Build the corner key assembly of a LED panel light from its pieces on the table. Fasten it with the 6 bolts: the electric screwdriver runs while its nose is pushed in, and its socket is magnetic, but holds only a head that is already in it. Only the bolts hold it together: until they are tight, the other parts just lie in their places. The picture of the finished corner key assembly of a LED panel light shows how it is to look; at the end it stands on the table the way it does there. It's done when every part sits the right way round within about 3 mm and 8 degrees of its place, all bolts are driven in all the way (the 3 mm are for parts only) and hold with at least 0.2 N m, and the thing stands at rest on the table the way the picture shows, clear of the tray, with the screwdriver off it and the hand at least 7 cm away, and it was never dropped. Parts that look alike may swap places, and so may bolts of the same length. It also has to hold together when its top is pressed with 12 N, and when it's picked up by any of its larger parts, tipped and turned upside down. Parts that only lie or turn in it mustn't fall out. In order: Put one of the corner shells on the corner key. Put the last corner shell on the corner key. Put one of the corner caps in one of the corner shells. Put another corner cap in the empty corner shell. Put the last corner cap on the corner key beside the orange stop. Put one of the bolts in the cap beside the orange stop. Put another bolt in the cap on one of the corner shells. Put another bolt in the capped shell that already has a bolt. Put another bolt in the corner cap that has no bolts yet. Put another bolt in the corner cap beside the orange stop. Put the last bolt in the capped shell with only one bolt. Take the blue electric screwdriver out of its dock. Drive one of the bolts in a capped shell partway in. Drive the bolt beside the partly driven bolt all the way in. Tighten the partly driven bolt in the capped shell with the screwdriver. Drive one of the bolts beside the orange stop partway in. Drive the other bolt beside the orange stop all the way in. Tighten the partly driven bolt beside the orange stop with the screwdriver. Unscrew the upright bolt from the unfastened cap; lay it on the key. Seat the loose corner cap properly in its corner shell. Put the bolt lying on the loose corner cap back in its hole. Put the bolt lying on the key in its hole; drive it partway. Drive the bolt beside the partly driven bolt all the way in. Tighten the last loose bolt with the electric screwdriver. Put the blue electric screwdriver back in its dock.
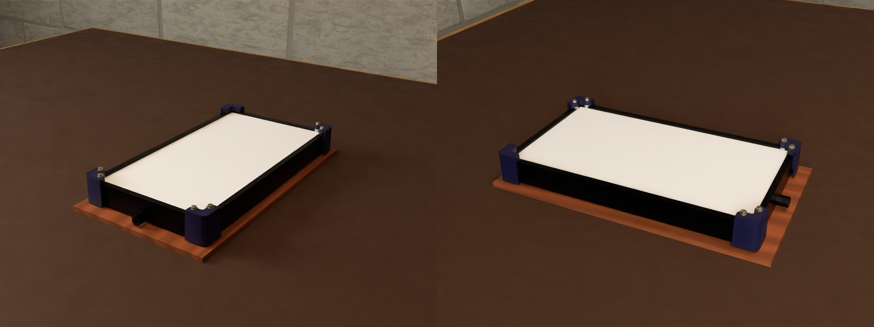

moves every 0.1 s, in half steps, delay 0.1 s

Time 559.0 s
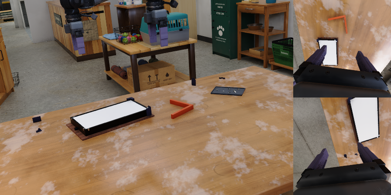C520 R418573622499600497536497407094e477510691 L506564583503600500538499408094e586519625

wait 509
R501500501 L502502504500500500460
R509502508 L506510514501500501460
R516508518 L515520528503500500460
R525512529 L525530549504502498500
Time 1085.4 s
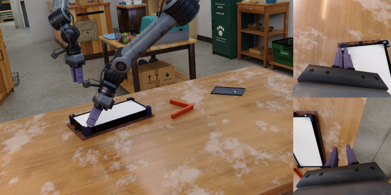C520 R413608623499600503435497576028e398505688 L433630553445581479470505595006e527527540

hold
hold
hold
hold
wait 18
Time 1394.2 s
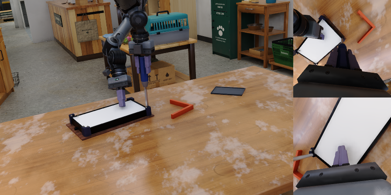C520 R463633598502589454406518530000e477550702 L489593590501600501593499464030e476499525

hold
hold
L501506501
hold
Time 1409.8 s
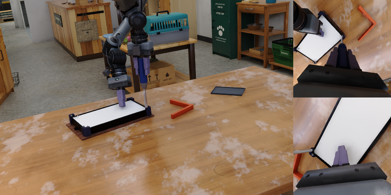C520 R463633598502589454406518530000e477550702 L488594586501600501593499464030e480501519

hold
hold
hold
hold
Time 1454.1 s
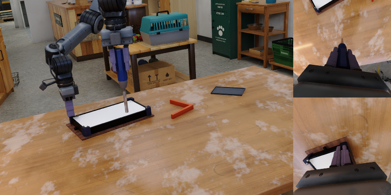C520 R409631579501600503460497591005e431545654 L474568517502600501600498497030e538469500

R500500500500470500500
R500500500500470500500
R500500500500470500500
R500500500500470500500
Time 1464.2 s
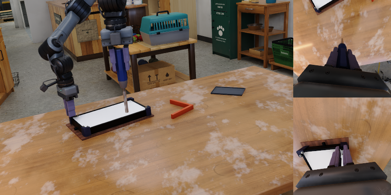C520 R410631579500600503452497588012e420532648 L474568517502600501600498497030e538469500

R500500500500556500500
R501500499500536500500
hold
hold
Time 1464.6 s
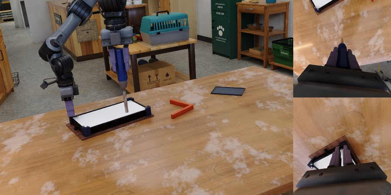C520 R410631579501600503483497599012e421533649 L474568517502600501600498497030e538469500

hold
hold
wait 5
R499500499500502500497
hold
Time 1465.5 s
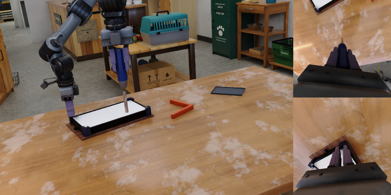C520 R410631579501600503483497599012e421533649 L474568517502600501600498497030e538469500

hold
hold
hold
R500500500500498500497
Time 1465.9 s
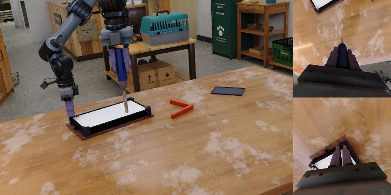C520 R409631579501600503484497599008e421533649 L474568517502600501600498497030e538469500

hold
hold
hold
hold
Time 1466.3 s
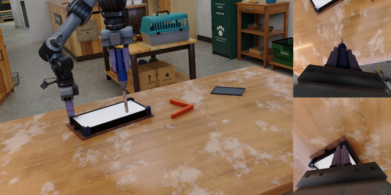C520 R409631579501600503483497599005e421533649 L474568517502600501600498497030e538469500

R500500500500502500507
hold
hold
hold
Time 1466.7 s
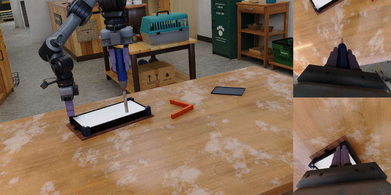C520 R409631579501600503484497599005e421533649 L474568517502600501600498497030e538469500

hold
hold
hold
hold
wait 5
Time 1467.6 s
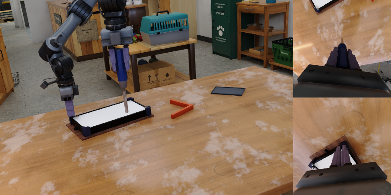C520 R409631579501600503484497599005e421533649 L474568517502600501600498497030e538469500

hold
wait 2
R500500500500496500500
R500500500500472500500
R500500500500446500500
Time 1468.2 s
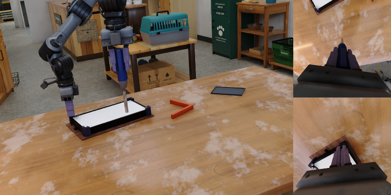C520 R410631579501600503480497598005e421533649 L474568517502600501600498497030e538469500

R500500500500434500500
R500500500500432500500
R500500500500432500500
R501500499500432500500
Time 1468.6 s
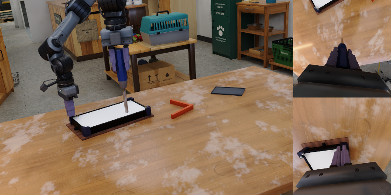C520 R410631580500600504435497576005e419530647 L474568517502600501600498497030e538469500

R501500499499432501500
R501500499500432500500
R500500500500434500500
R500498500500434500500
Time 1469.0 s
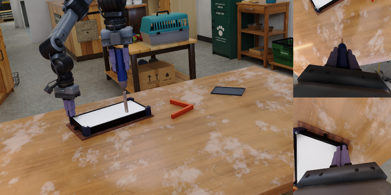C520 R410631581498600503406497534005e417527645 L474568517502600501600498497030e538469500

R501498499500432500500
R500500497500432500500
R500500497500432500500
R501498499500432500500
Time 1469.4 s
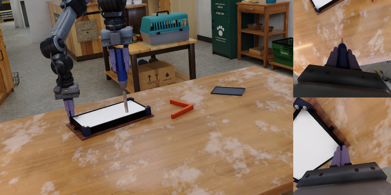C520 R410631581496600502402497483005e416523643 L474568517502600501600498497030e538469500

R501498499500432500500
R500500500500432500500
R499500499500432500500
R499500499500432500500
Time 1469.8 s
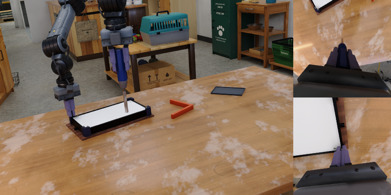C520 R409631582496600500424497435005e415520641 L474568517502600501600498497030e538469500

R500498500500432500500
R500500500500432500500
R500500500500436500500
R500500500500460500500
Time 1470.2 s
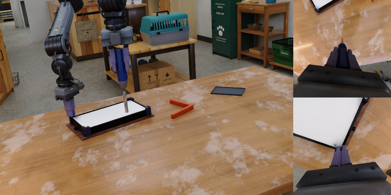C520 R408631582496600498466497406005e414516639 L474568517502600501600498497030e538469500

R500500500500486500500
hold
R500500500500500500500
R500500500500500500514
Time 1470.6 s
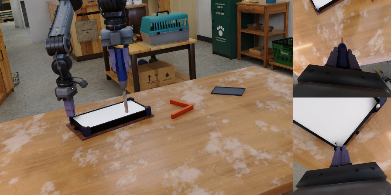C520 R408631582497600498478497402005e414516639 L474568517502600501600498497030e538469500

R500500500500500500507
hold
hold
hold
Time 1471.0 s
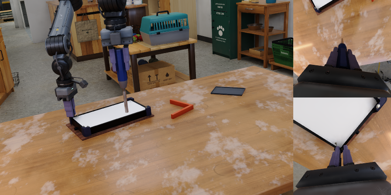C520 R408631582497600498478497402012e414516639 L474568517502600501600498497030e538469500

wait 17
R500498497
hold
hold
hold
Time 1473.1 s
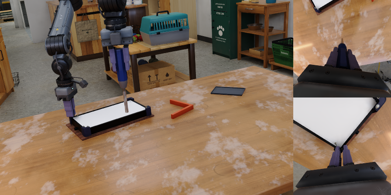C520 R408631582497600498478497402012e414516639 L474568517502600501600498497030e538469500

hold
R500500500
R500500500500502500500
R500500500500524500500
R500500500500548500500
R500500503500558500500
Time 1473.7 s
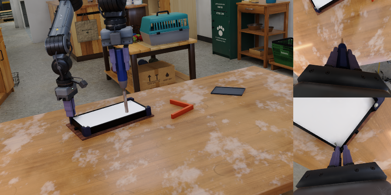C520 R408631582496600498471497404012e414516639 L474568517502600501600498497030e538469500

R500500503500560500500
R500500500500560500500
R501500499500560500500
R500500500500560500500
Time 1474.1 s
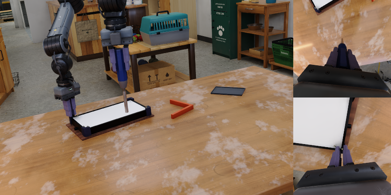C520 R409631582496600500428497431012e415520642 L474568517502600501600498497030e538469500

R497500500500560500500
R499500499500560500500
R501500499499560499500
R500500500500560500500
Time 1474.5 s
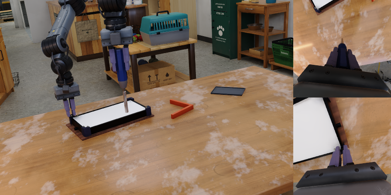C520 R410631581496600501404497471012e415523644 L474568517502600501600498497030e538469500

R499502501500560500500
R501500499500560500500
R500500500500560500500
R500500500500560500500
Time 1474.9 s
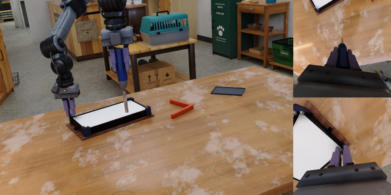C520 R410631581498600502402497517012e416526645 L474568517502600501600498497030e538469500

R500500500500560500500
R500500500500560500500
R499500499500560500500
R499500499500560500500
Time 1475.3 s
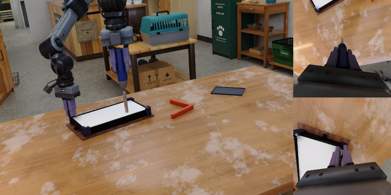C520 R410631580499600503420497560012e418528647 L474568517502600501600498497030e538469500

R500500497500560500500
R499500499500560500500
R500500500500560500500
R500500500500560500500
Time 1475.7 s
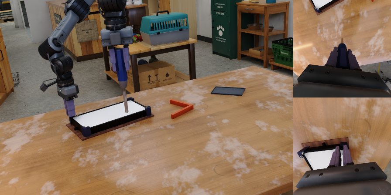C520 R410631579500600503455497589012e419531648 L474568517502600501600498497030e538469500

R500500500500560500500
R500500500500560500500
R500500500500560500500
R500502500500556500500
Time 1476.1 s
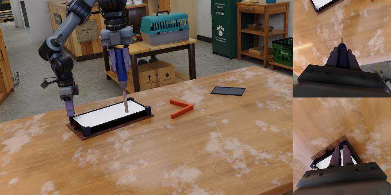C520 R409631579502600502500498600012e421534650 L474568517502600501600498497030e538469500

R499500499500536500500
hold
hold
hold
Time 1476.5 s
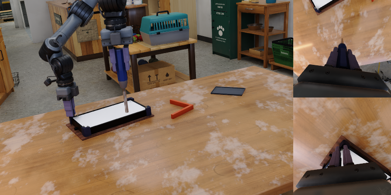C520 R409631579502600502522498598012e421534650 L474568517502600501600498497030e538469500

R501500499
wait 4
R500500500
R500500500500500500497
hold
hold
hold
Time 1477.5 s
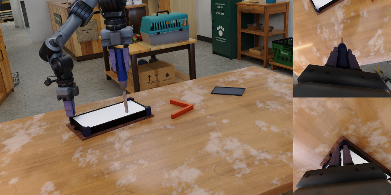C520 R409631579502600502522498598011e422534650 L474568517502600501600498497030e538469500

hold
R500500500500500500497
hold
hold
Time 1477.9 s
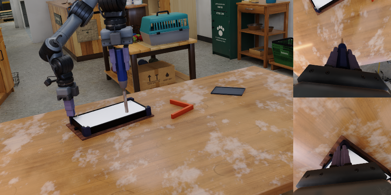C520 R409631579502600502522498598005e422534650 L474568517502600501600498497030e538469500

hold
hold
R500500500500500500507
hold
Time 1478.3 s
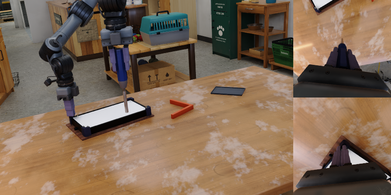C520 R409631579502600502522498598005e422535650 L474568517502600501600498497030e538469500

hold
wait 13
R500500500500498500500
R500500500500470500500
R500500500500440500500
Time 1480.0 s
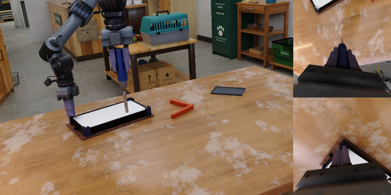C520 R409631579502600502518498598005e421534650 L474568517502600501600498497030e538469500

R500500500500426500500
R500500500500422500500
R500500500499422501500
R500500500499422501500
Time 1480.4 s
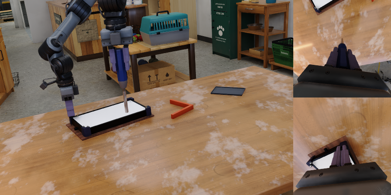C520 R410631579501600503462498592005e419530648 L474568517502600501600498497030e538469500

R500500500500422500500
R500500500501422501500
R500500500500424500500
R500498500500424500500
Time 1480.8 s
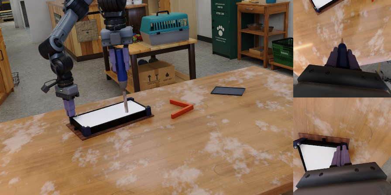C520 R410631580499600503416497555005e417527646 L474568517502600501600498497030e538469500

R500498500500422500500
R500500497500422500500
R500500497500422500500
R501498499499422501500
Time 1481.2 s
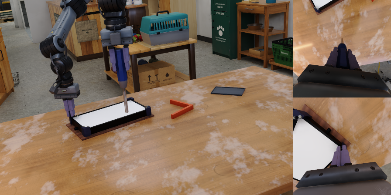C520 R410631581497600502400497499005e416523643 L474568517502600501600498497030e538469500

R500498497499422501500
R499500499500424500500
R499500499500424500500
R500500500500422500500
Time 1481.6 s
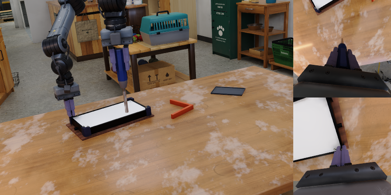C520 R409631582496600500418497443005e415519641 L474568517502600501600498497030e538469500

R500500500500422500500
R500500500500422500500
R500498500500426500500
R500498500500454500500
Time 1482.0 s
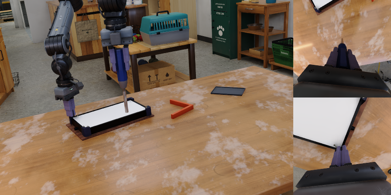C520 R408631582497600498465497406005e414515639 L474568517502600501600498497030e538469500

R500500497500484500500
hold
hold
R500500500500500500515
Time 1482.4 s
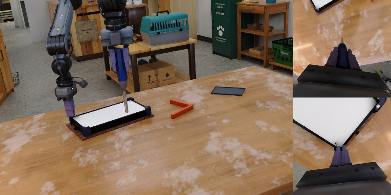C520 R408631582497600498478497402005e414514638 L474568517502600501600498497030e538469500

R500500500500500500507
hold
hold
hold
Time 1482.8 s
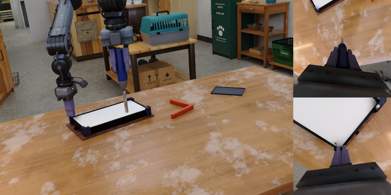C520 R408631582497600498478497402012e414514638 L474568517502600501600498497030e538469500

hold
hold
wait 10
R499500499500502500500
R500500497500522500500
